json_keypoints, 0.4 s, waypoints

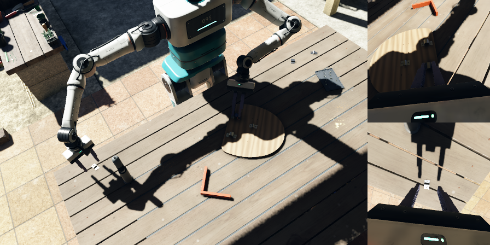R 230 -750 45, 0 1 -100, 25 -97 0, 60. L 397 -14 42, 43 -48 -76, -75 -67 0, 21. Base. Camera 1113 -584 1287, -54 21 -81, 51 85 -12
{"right": {"points": [229.9, -750.3, 164.6, 220.2, -711.2, 44.8, 240.3, -788.2, 44.4]}, "left": {"points": [345.1, 43.8, 133.7, 381.3, -27.7, 42.1, 411.9, -0.4, 42.0]}, "base": [0.0, 0.0, 0.000]}

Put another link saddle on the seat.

{"right": {"points": [229.8, -750.4, 164.7, 220.1, -711.3, 44.9, 240.3, -788.3, 44.6]}, "left": {"points": [345.6, 43.9, 127.6, 389.6, -20.7, 36.0, 404.6, -7.4, 36.0]}, "base": [-0.1, 0.0, 0.000]}
